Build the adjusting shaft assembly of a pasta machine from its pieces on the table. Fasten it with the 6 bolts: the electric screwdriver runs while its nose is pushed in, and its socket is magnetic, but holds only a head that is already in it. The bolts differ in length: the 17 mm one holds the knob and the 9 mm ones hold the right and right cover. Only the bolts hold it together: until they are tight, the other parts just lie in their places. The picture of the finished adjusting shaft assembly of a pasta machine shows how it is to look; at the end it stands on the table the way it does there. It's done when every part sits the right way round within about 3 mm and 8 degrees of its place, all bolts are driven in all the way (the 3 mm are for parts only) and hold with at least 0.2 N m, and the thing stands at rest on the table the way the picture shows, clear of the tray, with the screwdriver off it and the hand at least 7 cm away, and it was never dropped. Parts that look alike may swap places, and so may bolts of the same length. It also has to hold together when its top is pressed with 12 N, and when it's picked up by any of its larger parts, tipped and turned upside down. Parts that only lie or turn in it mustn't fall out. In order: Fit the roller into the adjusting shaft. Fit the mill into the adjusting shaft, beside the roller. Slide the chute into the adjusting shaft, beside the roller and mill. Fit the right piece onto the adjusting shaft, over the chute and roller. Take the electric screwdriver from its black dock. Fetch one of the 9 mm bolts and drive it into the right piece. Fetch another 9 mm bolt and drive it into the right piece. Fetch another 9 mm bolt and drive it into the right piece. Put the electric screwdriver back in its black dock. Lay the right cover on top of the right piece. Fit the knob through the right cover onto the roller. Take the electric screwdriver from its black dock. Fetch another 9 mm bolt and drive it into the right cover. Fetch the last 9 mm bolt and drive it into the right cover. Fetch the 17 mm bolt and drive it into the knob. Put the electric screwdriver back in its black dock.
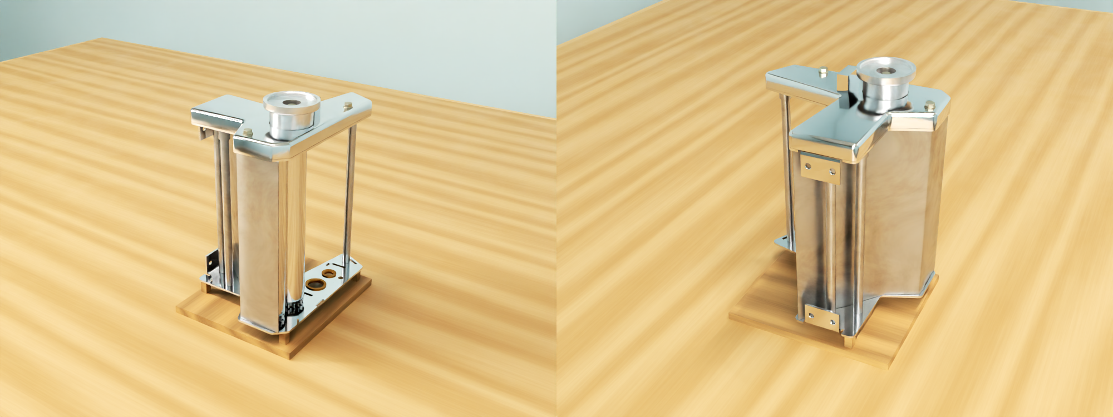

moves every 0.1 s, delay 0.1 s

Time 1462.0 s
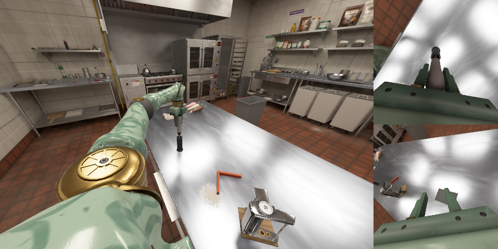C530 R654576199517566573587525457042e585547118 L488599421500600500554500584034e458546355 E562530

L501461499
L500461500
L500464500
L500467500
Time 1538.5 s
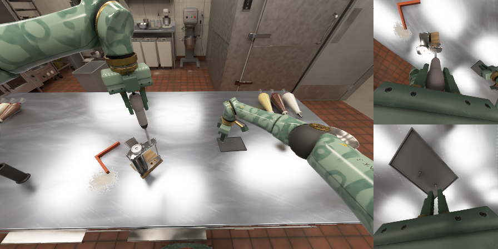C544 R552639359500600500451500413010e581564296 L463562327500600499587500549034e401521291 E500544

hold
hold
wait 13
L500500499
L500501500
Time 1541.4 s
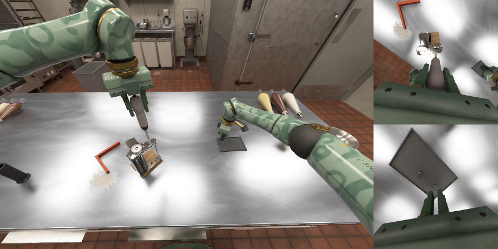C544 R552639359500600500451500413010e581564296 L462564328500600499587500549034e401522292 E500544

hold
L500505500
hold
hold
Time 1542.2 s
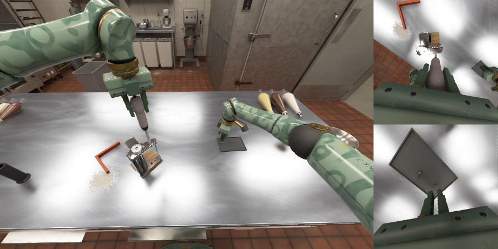C544 R552639359500600500451500413010e581564296 L462564328500600499587500550034e401522292 E500544

L500505500
hold
hold
L500505500
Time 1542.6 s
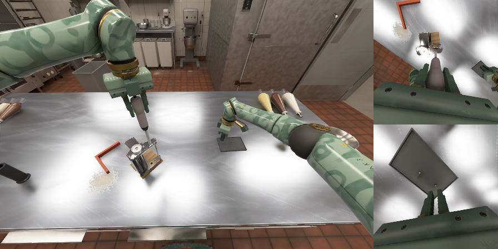C544 R552639360500600500451500413010e581564296 L462564328500600500587500550034e401522292 E500544

hold
hold
hold
hold
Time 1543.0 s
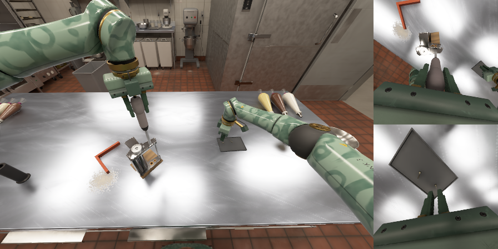C544 R552639360500600500451500413010e581564296 L462564328500600500587500550034e401522292 E500544

hold
hold
hold
hold
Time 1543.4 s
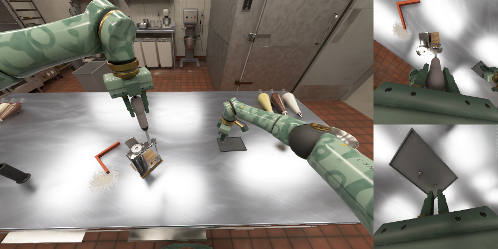C544 R552639359500600500451500413010e581564296 L463564328500600500587500550034e401522292 E500544

hold
hold
hold
hold
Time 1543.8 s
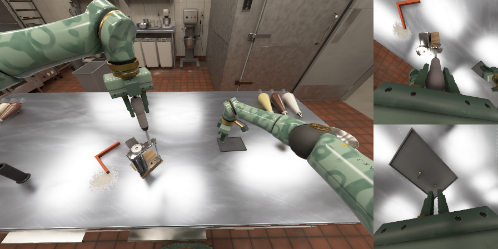C544 R552639359500600500451500413010e581564296 L462565328500600499587500550034e401522292 E500544

hold
L500504499500501500500
hold
hold
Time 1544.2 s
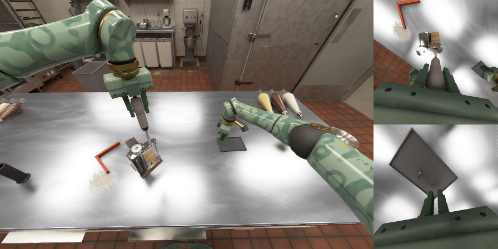C544 R552639359500600500451500413010e581564296 L463565328500600500587500549035e401522292 E500544

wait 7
L500501500
L500497500
L500493499
L500490499
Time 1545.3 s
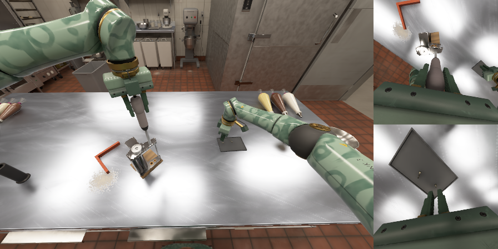C544 R552639359500600500451500413010e581564296 L463564328500600499587500549035e401522292 E500544

L500480498
L500472498
L501470499
L501472500
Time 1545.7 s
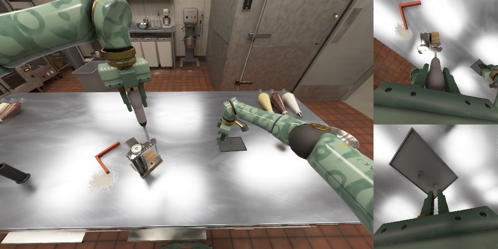C544 R552639359500600500451500413010e581564296 L462557327500600499587500549035e402518291 E500544

R500500499 L500480500
L500490499
hold
hold
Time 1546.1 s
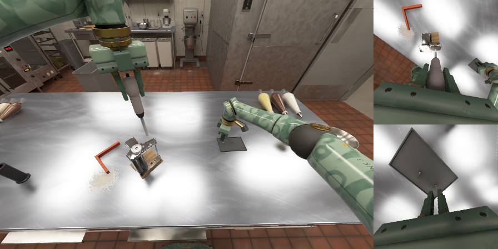C544 R552639359500600500451500413010e581564296 L463549327500600499587500549035e403512290 E500544

L500499500
hold
hold
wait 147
R500503499500500500503
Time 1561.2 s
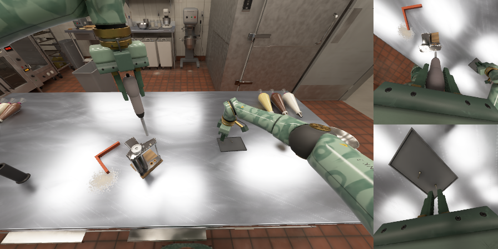C544 R552639359500600500451500413010e581564296 L463549327500600499587500549035e403512290 E500544

R500511499
R499516499500499499495
R499513499
R500509498
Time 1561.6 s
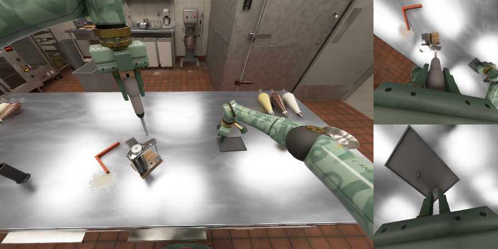C544 R552643359500600500451500413009e579566296 L463549327500600499587500549035e403512290 E500544

R500505499
R499503499
hold
R500500499500500500493
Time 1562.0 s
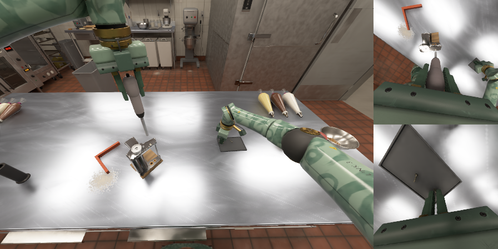C544 R552646359501600500451500413006e577567296 L463549327500600499587500549035e403512290 E500544

hold
hold
hold
hold
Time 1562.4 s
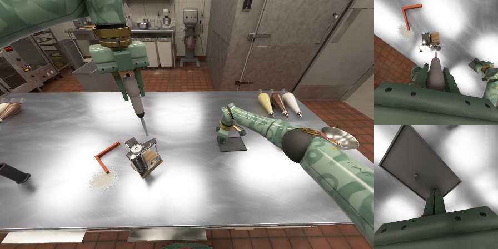C544 R552646359501600500451500413002e578567296 L463549327500600499587500549035e403512290 E500544

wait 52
R500493499 L502499500499500499500
R499484499 L504499501498500497500
R499474498500497501500 L506499501498500496500
R499468495500492502500 L507500501498500495500
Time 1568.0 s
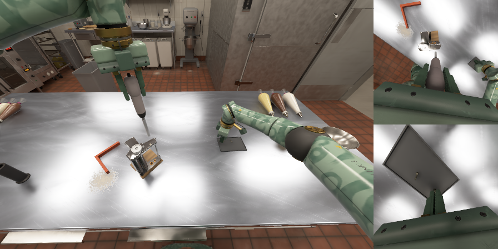C544 R551642359501600500452500412002e579566296 L464549328503600497587499549035e404513290 E500544

R497472493500487503500 L508500502497500494500
R496482491500484503500 L510501503496500493500
R495490491501482503500 L511500503495500493500
R495491491501482504500 L510500503495500492500
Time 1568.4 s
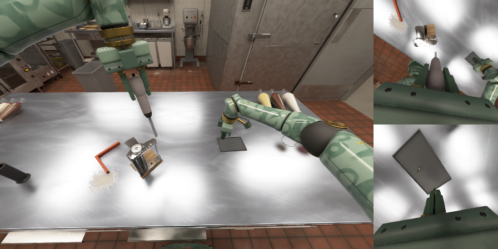C544 R550632356497600501470500405002e587560295 L468550329512599492587493549035e405516292 E500544

R495491490501481504500 L510500503496500492500
R494491490502481504500 L511500503496500492500
R494491490502482503500 L512500503495500492500
R494492490502482503500 L511500503495500492500
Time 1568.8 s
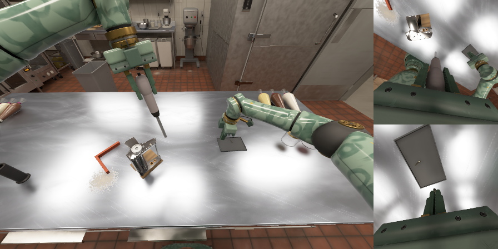C544 R548629352491600502497501400002e592559294 L472550331523596485586487550035e406520294 E500544

R494492490502481504500 L510500503495500492500
R494492490502481504500 L511500504495500493500
R494491490503482504500 L511500503495500493500
R494491490503482503500 L511500503496499492500
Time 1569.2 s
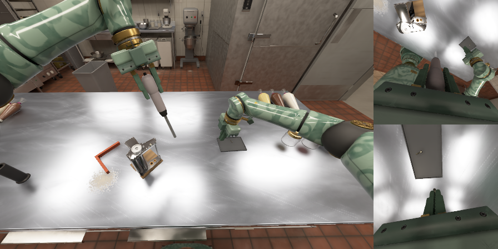C544 R545626349487599502521505402002e596557292 L476551332532592479584482551035e409523296 E500544

R494490491503482503500 L510499503496499492500
R494490491503482503500 L510500503495500492500
R495491491504482504500 L511499503495500492500
R495491490504482504500 L511499503495500492500
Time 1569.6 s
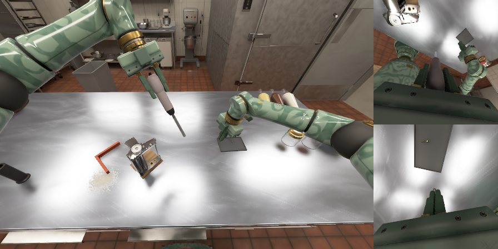C544 R542621345481598502549512414002e600555290 L482551334544585472581476553035e411527298 E500544

R494491489504482503500 L511499503496500492500
R494491490505482503500 L511499503496500492500
R494491490505482504500 L510499503495500492500
R494491490505482504500 L510499503495500492500
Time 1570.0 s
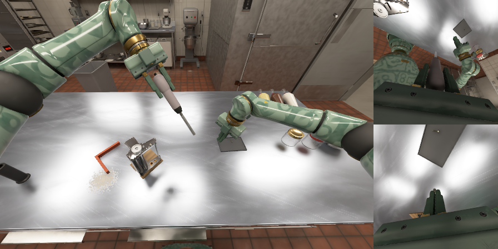C544 R540618341475597503569520431002e603554288 L486551336553578466578470555035e414531299 E500544

R494491490505482503500 L510502501496500494500
R493491490505482503500 L509504498
R494491490506482503500 L508506496499500498500
R495491490506483503500 L508506496
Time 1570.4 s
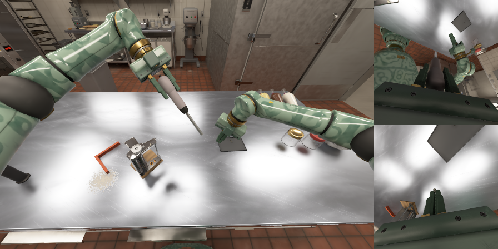C544 R537614337470595503584528453002e606553286 L490553336558572463576468556035e417534300 E500544

R495490490506483503500 L506504497
R495490490506482503500
R494491489507482503500 L500499499500500499500
R494491489507483503500
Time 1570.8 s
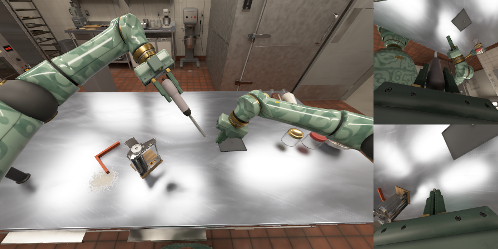C544 R535610333465594504591535479002e609552285 L492555335559572462576467556035e417536301 E500544

R494491490507483503500
R494490490507483503500
R495491490507483503500
R495491490507483503500
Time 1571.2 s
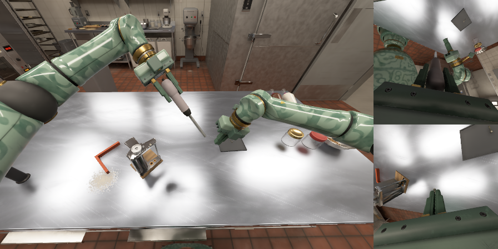C544 R532607329460592505592539507002e611551283 L492555335559571462576467556035e417537301 E500544

R494491490508483503500
R494490490508483503500
R494490490508484503500
R494491490509484503500
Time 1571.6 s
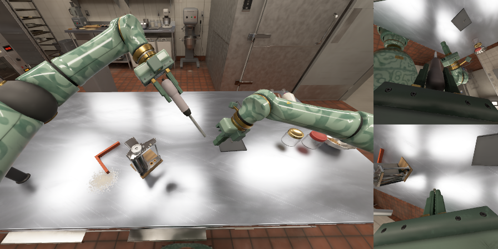C544 R530603325456590504586541531002e613550281 L492555335559571462576467556035e417537301 E500544

R494491489509483503500
R494490489509483503500
R495490490509484503500
R495490490509484503500
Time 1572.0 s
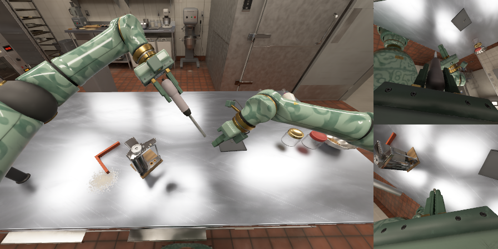C544 R527599321451587505572538559002e615549279 L492555335559571462576467556035e417537301 E500544

R495491491510484503500
R495491491510484503500
R495491490510485503500
R494491490510485503500
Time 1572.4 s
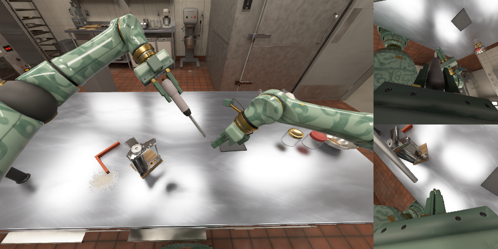C544 R525596317447584505557531576002e617549278 L492555335559571462576467556035e417537301 E500544

R491488495508488502500
R488485502504493501500
R490487503
R496494501501499500500
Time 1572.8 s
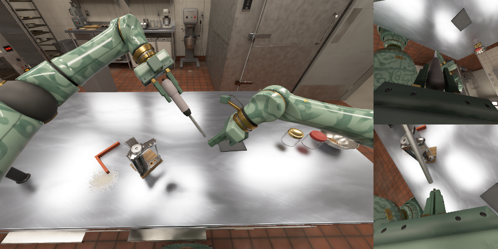C544 R521591316443582505542523588002e616548278 L492555335559571462576467556035e417537301 E500544

hold
hold
hold
hold
hold
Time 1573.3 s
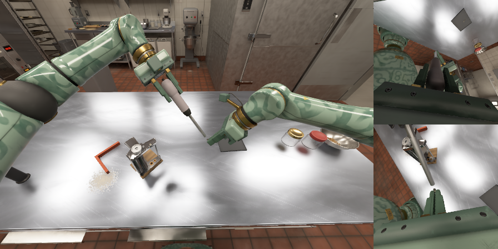C544 R521589316443582505541522588002e616547279 L492555335559571462576467556035e417537301 E500544

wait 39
R499499500501499500500
R498498502506496501500
R497496503510492501500
R497495503511490500500
